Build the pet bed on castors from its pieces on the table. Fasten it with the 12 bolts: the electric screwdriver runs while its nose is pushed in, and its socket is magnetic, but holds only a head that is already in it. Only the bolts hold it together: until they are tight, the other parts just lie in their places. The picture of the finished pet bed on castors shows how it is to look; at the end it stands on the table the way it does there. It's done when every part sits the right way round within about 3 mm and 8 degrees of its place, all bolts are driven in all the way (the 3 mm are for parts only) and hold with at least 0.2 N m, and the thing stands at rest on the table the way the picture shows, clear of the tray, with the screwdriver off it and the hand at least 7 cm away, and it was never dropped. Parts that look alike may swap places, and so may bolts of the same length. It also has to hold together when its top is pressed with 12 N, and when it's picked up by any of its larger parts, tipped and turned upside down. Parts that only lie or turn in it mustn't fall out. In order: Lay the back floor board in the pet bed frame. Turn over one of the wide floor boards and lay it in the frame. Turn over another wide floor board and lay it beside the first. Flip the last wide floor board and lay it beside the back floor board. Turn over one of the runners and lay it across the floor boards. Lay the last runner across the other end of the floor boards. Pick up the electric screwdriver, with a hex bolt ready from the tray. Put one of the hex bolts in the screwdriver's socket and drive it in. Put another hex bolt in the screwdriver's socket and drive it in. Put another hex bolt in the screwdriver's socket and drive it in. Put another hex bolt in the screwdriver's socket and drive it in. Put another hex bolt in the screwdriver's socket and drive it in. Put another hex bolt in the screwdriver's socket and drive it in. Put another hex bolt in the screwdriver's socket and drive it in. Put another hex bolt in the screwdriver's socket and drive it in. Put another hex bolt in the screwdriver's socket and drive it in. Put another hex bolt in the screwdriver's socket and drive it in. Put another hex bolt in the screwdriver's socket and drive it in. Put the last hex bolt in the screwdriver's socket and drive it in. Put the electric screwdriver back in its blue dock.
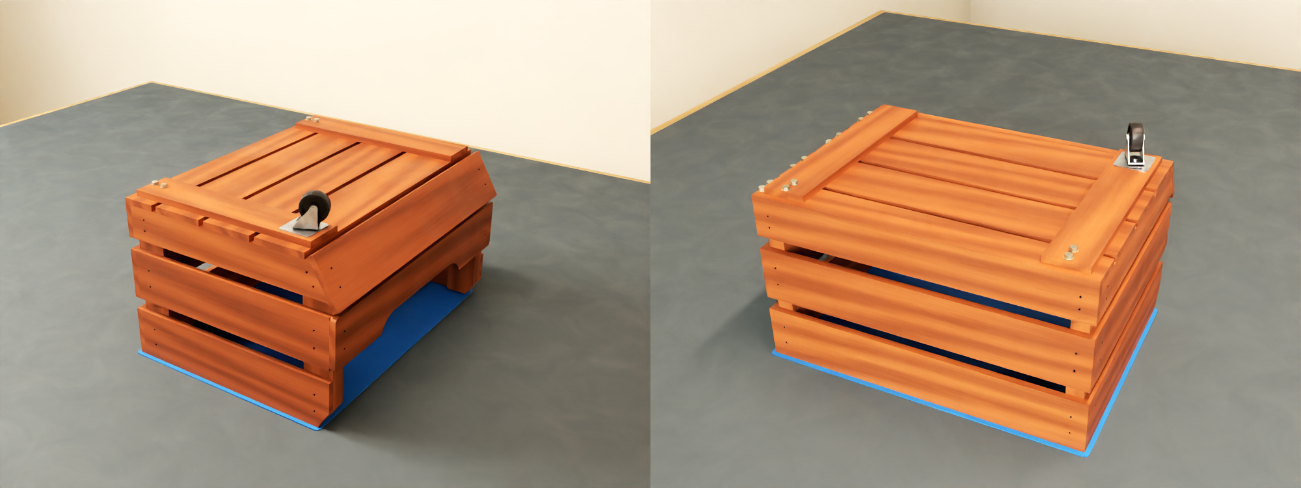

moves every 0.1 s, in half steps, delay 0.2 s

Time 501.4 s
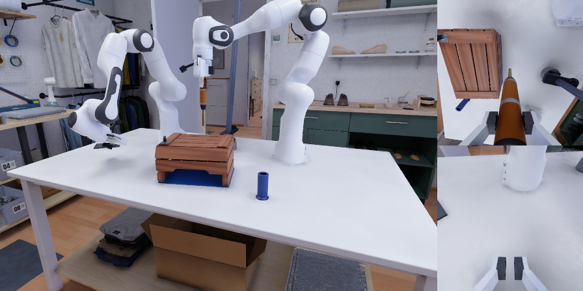C517 R366596580534563570590499457010e395466598 L485521557497600500517500599031e605452571

R425508525472440508500 L586488439
R427510526472440504500 L582492437
R432510528470440502500 L580498437
R434510532472442498500 L567504448
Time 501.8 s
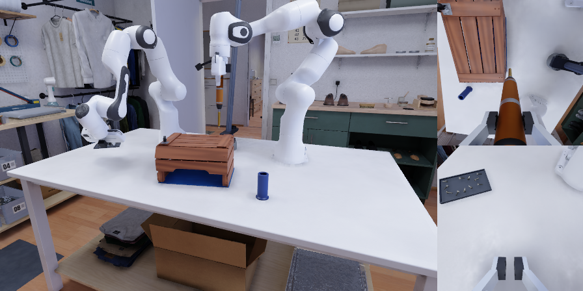C517 R350598585501576565600499499010e397462605 L503519545497600500517500599031e621457574

R440508534472442496500 L544508463e530516504
R446510537471442492500 L523508481
R454510543473442490500 L509502491
R465510552475442487500
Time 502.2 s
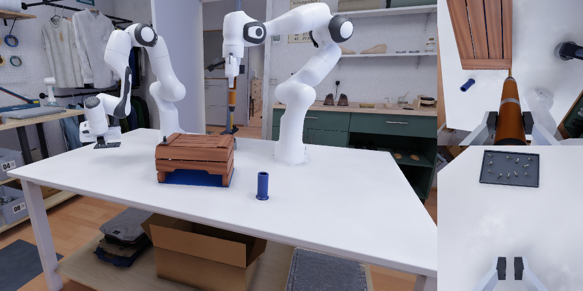C517 R337599592481588544591499541010e396459614 L514521537497600500517500599031e629461576

R477510557477442483500
R488512565479444481500
R496512570483448481500
R502512572485452481500e475504550
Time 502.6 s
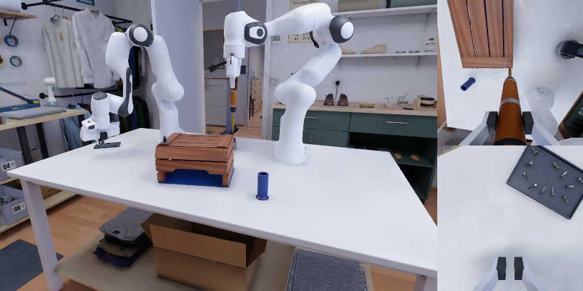C517 R332602604478595520565499576010e392458622 L514521536498600500517500599031e629461576

R510512568489458483500
R516512565491464485500e488502559
R518510563493464484500
R518512565493464484500
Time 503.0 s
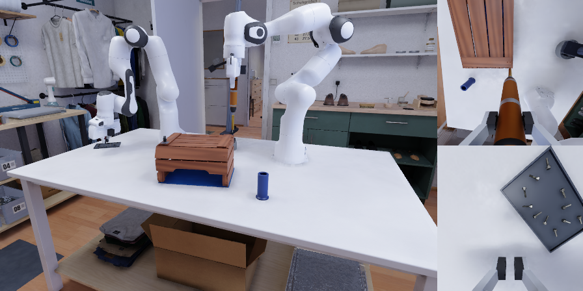C517 R334604618487599506537499593010e387459633 L514521536498600500517500599031e629461576

R522516569495464484500
R520516563497470486500
R515516545499480490500
R510512525500488494500
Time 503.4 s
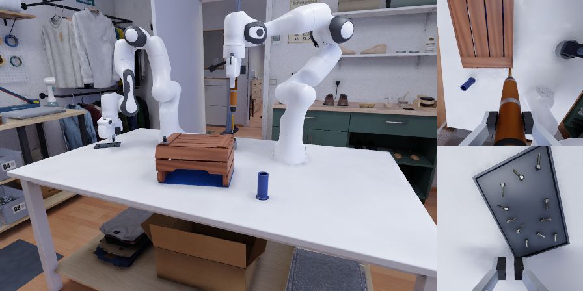C517 R338607632497600500511500599010e387459645 L514521536498600500517500599031e629461576

R505506512
hold
hold
hold
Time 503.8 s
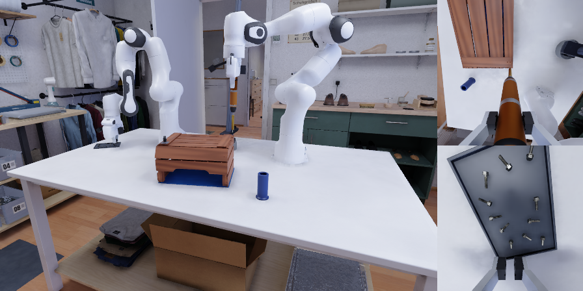C517 R339609635500600500506500600010e386460647 L514521536498600500517500599031e629461576

R500500500
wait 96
R500502500
R500510500500498500500 L502502500
R502520502500496500500 L502508500
